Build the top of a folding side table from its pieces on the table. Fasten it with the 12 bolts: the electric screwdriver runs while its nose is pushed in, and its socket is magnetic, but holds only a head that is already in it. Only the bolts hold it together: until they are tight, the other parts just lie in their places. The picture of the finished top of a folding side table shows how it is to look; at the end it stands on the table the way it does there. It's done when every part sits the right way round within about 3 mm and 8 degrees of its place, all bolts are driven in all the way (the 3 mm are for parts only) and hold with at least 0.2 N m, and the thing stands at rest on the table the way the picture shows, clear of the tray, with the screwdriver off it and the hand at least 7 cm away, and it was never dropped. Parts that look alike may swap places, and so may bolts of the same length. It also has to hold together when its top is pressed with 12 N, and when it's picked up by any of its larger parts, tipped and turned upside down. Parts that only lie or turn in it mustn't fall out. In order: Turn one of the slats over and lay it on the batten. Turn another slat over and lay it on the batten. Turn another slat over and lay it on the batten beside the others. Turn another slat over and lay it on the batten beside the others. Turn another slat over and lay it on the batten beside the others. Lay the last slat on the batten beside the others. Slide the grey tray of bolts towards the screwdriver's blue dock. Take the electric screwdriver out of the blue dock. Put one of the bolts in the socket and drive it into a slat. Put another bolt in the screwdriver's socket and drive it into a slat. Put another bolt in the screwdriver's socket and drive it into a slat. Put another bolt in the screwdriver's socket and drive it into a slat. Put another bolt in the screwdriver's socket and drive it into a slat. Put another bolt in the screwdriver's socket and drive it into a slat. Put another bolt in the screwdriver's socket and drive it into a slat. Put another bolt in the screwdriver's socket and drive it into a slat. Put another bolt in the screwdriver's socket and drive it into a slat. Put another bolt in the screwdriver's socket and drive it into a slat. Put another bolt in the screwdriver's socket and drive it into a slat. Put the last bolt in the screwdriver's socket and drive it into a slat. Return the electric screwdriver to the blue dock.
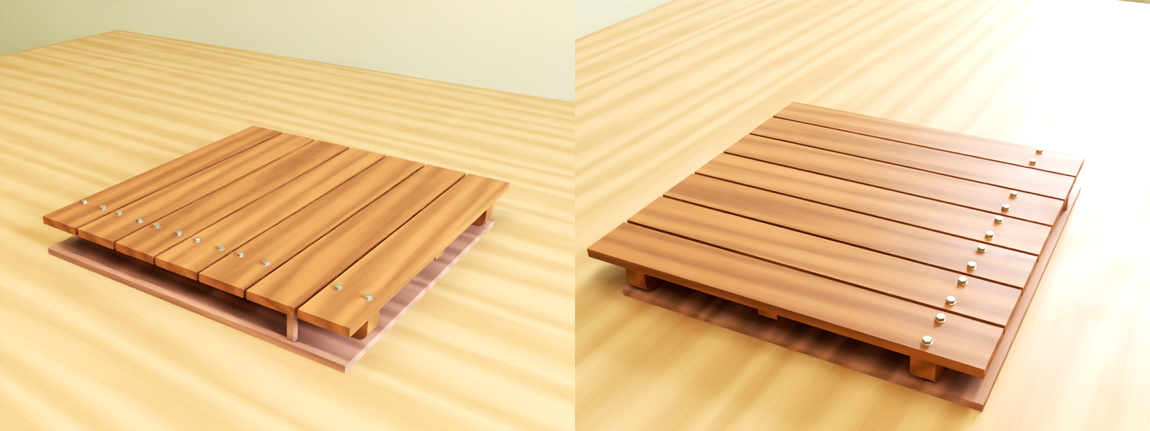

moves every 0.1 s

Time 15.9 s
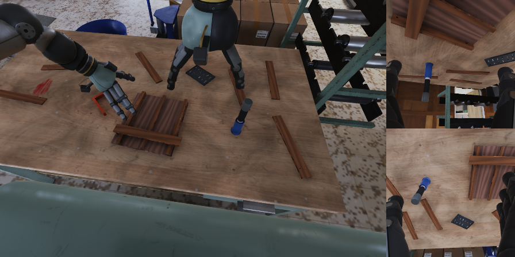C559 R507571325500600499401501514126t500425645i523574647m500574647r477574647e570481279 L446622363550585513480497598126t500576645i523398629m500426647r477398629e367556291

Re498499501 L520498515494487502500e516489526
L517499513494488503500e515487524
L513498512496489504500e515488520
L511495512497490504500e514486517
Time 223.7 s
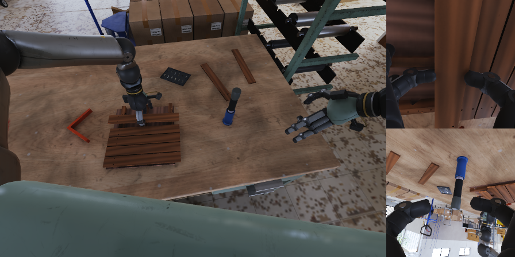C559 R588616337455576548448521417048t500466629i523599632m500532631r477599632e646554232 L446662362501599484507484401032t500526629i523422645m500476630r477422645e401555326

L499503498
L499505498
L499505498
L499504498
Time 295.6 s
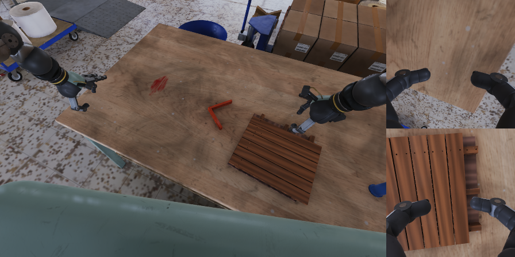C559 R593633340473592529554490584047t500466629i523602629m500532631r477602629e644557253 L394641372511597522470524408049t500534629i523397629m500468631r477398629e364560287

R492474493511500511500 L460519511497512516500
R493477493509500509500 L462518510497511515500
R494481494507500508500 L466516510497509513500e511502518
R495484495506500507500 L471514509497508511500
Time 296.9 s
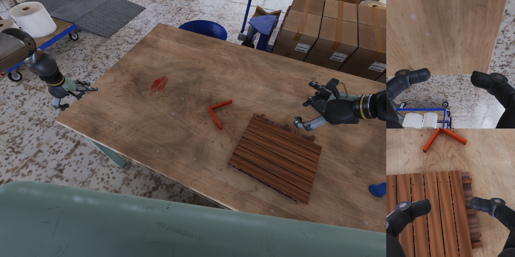C559 R588618337455576547557483581047t500466629i523602629m500532631r477602629e646555232 L368654379482597514443501418049t500534629i523397629m500468631r477398629e372563299

L500499499 B500498497
B498490485
R501500499 B496479468
B494468453
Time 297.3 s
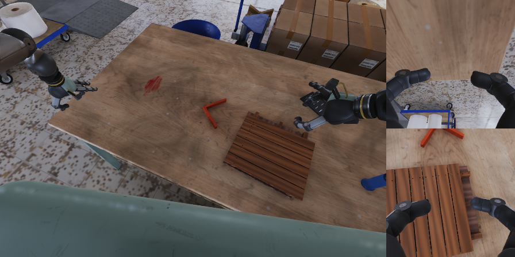C559 R589617337456576547557483581047t500466629i523602629m500532631r477602629e649555231 L369655379483598514443502418049t500534629i523397629m500468631r477398629e375563298

B492460442
B491456436
B491456435
B491460440
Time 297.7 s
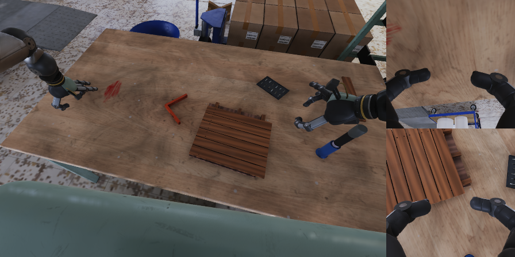C559 R588618337455576547557484580047t500466629i523602629m500532631r477602629e645555232 L367653379482597514443501418049t500534629i523397629m500468631r477398629e371563299

B493466448
B495476463
B498487480
B500493489
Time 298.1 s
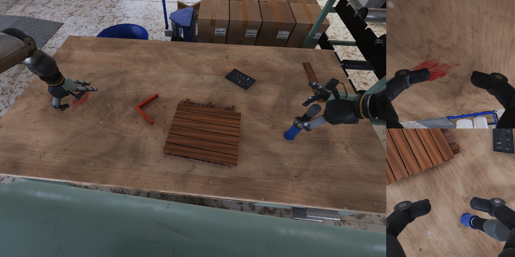C559 R587618337455576547557483580047t500466629i523602629m500532631r477602629e645555232 L367653379482597514443501418049t500534629i523397629m500468631r477398629e371563300

B502488482
B504477466
B506466451
B506458440
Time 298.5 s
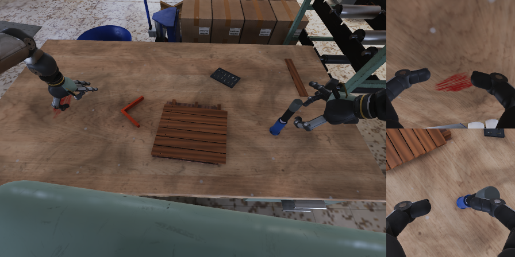C559 R589617337456576547557483581047t500466629i523602629m500532631r477602629e652555229 L369655379483598514443502418049t500534629i523397629m500468631r477398629e379563302

B506454435
B506455435
B506460441
B504469453
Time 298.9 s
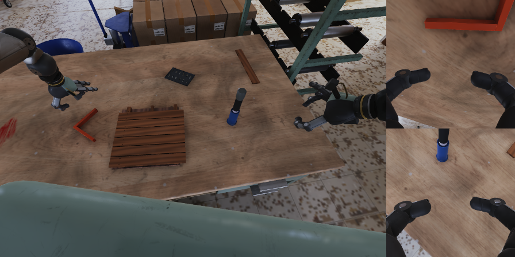C559 R587618337455576547557484581047t500466629i523602629m500532631r477602629e645555232 L367653379482597514443501418049t500534629i523397629m500468631r477398629e370563299

B503479468
B502489483
B503493489
B507488479
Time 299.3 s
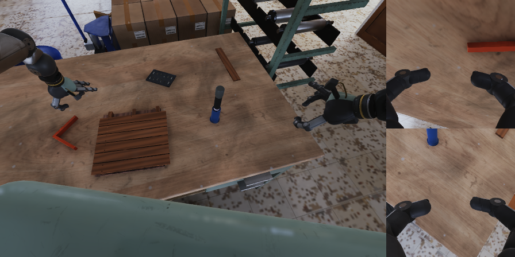C559 R587618337455576547557483581047t500466629i523602629m500532631r477602629e646555233 L367654379482597514443501418049t500534629i523397629m500468631r477398629e372563299

B513478462
B518468447
B521462439
B522459434
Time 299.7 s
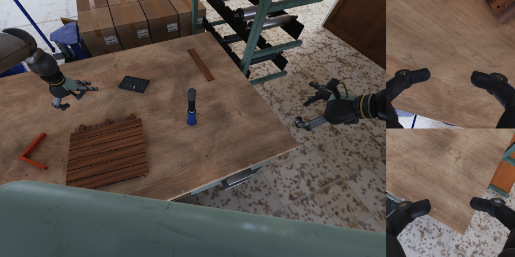C559 R589618337455576547557483580047t500466629i523602629m500532631r477602629e647555232 L369654380483598514442502418049t500534629i523397629m500468631r477398629e373563299

B521461436
B518466444
B515473455
B509484472
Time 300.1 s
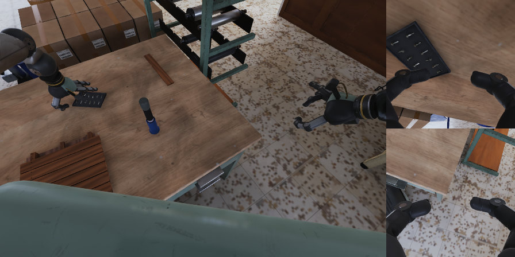C559 R587618337455576547557484581047t500466629i523602629m500532631r477602629e645555231 L367653379482597514443501418049t500534629i523397629m500468631r477398629e370563299

B505493486
B506495488
B513489475
B522481458
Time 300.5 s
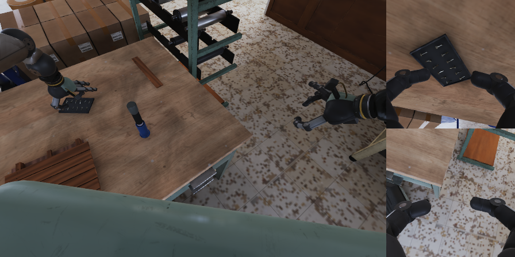C559 R588617338456576548557483580047t500466629i523602629m500532631r477602629e649555234 L368654380483598514443502418049t500534629i523397629m500468631r477398629e374563300

B529475445
B533470437
B533469434
B531471439
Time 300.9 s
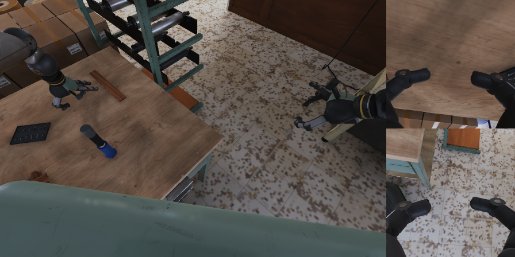C559 R588619337455576547557484581047t500466629i523602629m500532631r477602629e645555231 L368654379482597514443501418049t500534629i523397629m500468631r477398629e371563298

B528475445
B521482458
B513489473
hold
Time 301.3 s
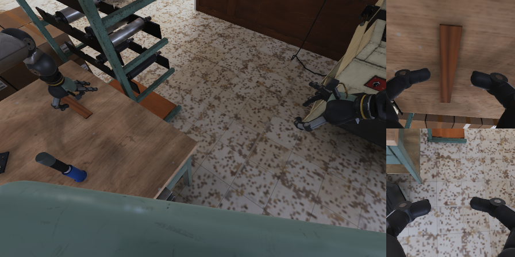C559 R587618337455576547557484581047t500466629i523602629m500532631r477602629e645555231 L367654379482597514443501418049t500534629i523397629m500468631r477398629e371563298

hold
hold
hold
hold
